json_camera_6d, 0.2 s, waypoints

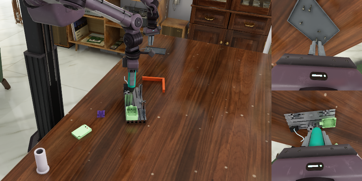R -19 -48 1352, -4 84 54, 9 54 -84, 36. L 107 -339 2074, -4 84 54, -89 21 -40, 8. Base. Camera 873, 4 -84 -54
{"right": {"position": [-0.019, -0.048, 1.352], "rotation": [0.995, -0.017, 0.094, 0.088, 0.537, -0.839], "gripper": 0.036}, "left": {"position": [0.107, -0.339, 2.074], "rotation": [0.451, 0.499, -0.740, -0.891, 0.213, -0.400], "gripper": 0.008}, "base": [0.000, 0.000, 0.000]}

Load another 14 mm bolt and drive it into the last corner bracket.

{"right": {"position": [-0.020, -0.047, 1.353], "rotation": [0.995, -0.009, 0.098, 0.087, 0.542, -0.836], "gripper": 0.026}, "left": {"position": [0.107, -0.340, 2.074], "rotation": [0.451, 0.499, -0.740, -0.891, 0.213, -0.400], "gripper": 0.009}, "base": [0.000, 0.000, 0.000]}
